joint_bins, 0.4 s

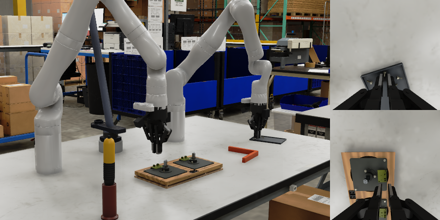R joints 33 28 -9 114 5 38 45, 360 -78 863, 0 2 -100, -100 1 0, 13. L joints -23 43 39 118 -47 36 -81, 310 633 788, 0 0 -100, 7 100 0, 8. Camera 1469 -1156 1275, -69 70 -18, 71 71 1

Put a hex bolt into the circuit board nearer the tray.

128 128 128 128 128 128 128 39 128 129 128 128 128 127 128 0
